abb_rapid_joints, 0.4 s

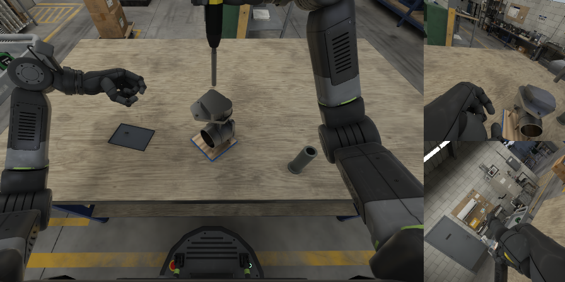R joints 71 16 -26 97 103 -61 64, 450 50 1235, -57 82 1, 82 57 3, 0, tips 66 95 80, 22 47 75, 5 43 75, -11 42 74, -29 44 74. L joints 40 38 -4 98 93 -84 24, 492 199 963, -29 -78 -56, -94 35 0, 7, tips 18 -31 106, 18 -62 107, 6 -44 74, -10 -40 66, -21 -39 59. Torso joints 223. Base. Head 0 50. Camera 124 1 1297, 55 0 -83, 0 -100 0
T_ROB_R: MoveAbsJ [71.2,15.7,-26.0,96.6,102.6,-60.8,64.3], vmax, fine, tool0;
T_ROB_R: g_MoveTo 0.0;
T_ROB_R: Set_thumb [65.8,94.6,79.5];
T_ROB_R: Set_index [22.0,46.6,74.7];
T_ROB_R: Set_middle [4.9,43.3,74.5];
T_ROB_R: Set_ring [-11.2,42.2,74.2];
T_ROB_R: Set_little [-28.5,44.1,73.9];
T_ROB_L: MoveAbsJ [39.7,38.0,-4.2,97.8,93.1,-83.5,24.5], vmax, fine, tool0;
T_ROB_L: g_MoveTo 6.7;
T_ROB_L: Set_thumb [17.8,-31.5,105.8];
T_ROB_L: Set_index [17.9,-62.4,107.4];
T_ROB_L: Set_middle [6.4,-43.8,73.8];
T_ROB_L: Set_ring [-9.9,-40.3,65.9];
T_ROB_L: Set_little [-20.9,-39.4,59.2];
Set_torso [223.4];
Set_base [0.0,0.0,0.0];
Set_head [0.0,49.9];

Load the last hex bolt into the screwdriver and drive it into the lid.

T_ROB_R: MoveAbsJ [76.6,15.4,-25.7,96.6,102.2,-61.5,67.8], vmax, fine, tool0;
T_ROB_R: Set_thumb [64.6,95.6,79.0];
T_ROB_R: Set_index [22.7,47.1,71.0];
T_ROB_R: Set_middle [4.9,44.0,70.1];
T_ROB_R: Set_ring [-11.3,42.7,70.7];
T_ROB_R: Set_little [-28.7,43.7,72.4];
T_ROB_L: MoveAbsJ [43.4,39.5,-3.9,100.3,94.6,-84.5,28.3], vmax, fine, tool0;
T_ROB_L: g_MoveTo 7.0;
T_ROB_L: Set_thumb [18.2,-31.8,105.8];
T_ROB_L: Set_index [17.9,-62.3,107.2];
T_ROB_L: Set_middle [6.4,-43.9,73.6];
T_ROB_L: Set_ring [-9.9,-40.1,66.0];
T_ROB_L: Set_little [-20.6,-39.5,59.3];
Set_torso [198.1];
Set_base [0.0,0.1,0.0];
